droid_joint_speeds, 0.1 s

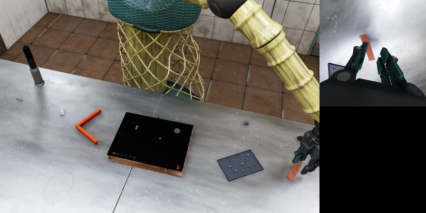R joints 108 20 19 64 -33 -49 -50, 932 -336 827, 0 0 -100, 87 -49 0, 36. Torso joints 679. Base. Camera 935 -1127 1762, -45 52 -73, 76 65 0

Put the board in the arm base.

[-0.02, 0.06, 0.09, 0.06, -0.16, 0.03, -0.57, 0.68, 0.000, 0.000, 0.000, 0.00]
